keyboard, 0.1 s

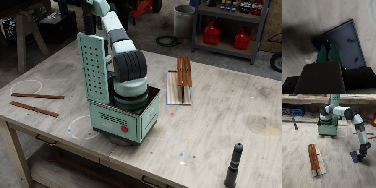R -242 987 1614, -1 100 -2, 88 0 -47, 10. Camera 1003, -1 58 81, 100 1 0

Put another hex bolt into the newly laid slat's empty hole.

> x10
